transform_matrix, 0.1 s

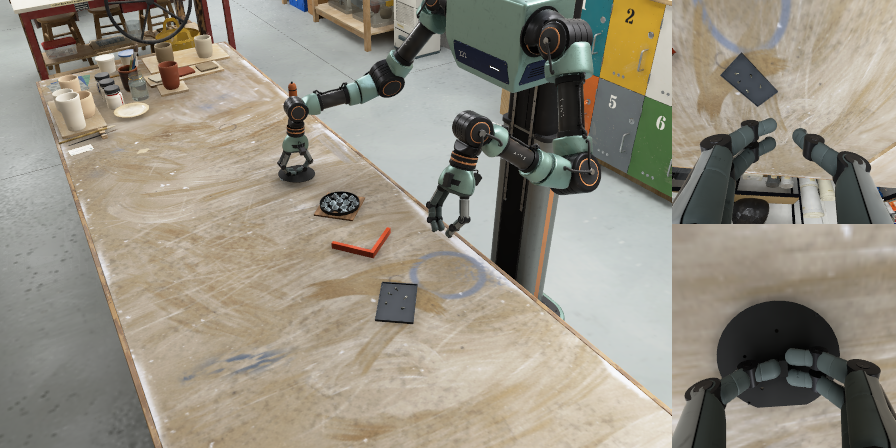R 526 -446 18, 11 0 -99, 99 -5 11, 4, tips 0 -12 129, 12 9 131, -12 10 130. L 500 360 257, 36 10 -93, -18 98 4, 17, tips 0 18 146, 12 -16 146, -12 -16 146. Base. Camera 1240 1322 1108, -36 -74 -57, -88 47 -6
right matrix: 0.051 0.993 0.110 0.526 0.999 -0.052 0.002 -0.446 0.008 0.110 -0.994 0.018; gripper: 0.004; thumb: 0.000 -0.012 0.129; index: 0.012 0.009 0.131; middle: -0.012 0.010 0.130
left matrix: -0.917 -0.183 0.356 0.500 -0.156 0.982 0.103 0.360 -0.368 0.038 -0.929 0.257; gripper: 0.017; thumb: 0.000 0.018 0.146; index: 0.012 -0.016 0.146; middle: -0.012 -0.016 0.146
base: 0.000 0.000 0.000

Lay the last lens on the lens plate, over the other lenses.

right matrix: 0.034 0.993 0.109 0.526 0.999 -0.034 0.004 -0.446 0.008 0.109 -0.994 0.036; gripper: 0.000; thumb: 0.000 -0.010 0.128; index: 0.012 0.008 0.130; middle: -0.012 0.008 0.130
left matrix: -0.917 -0.183 0.356 0.500 -0.156 0.982 0.103 0.360 -0.368 0.039 -0.929 0.257; index: 0.012 -0.015 0.146
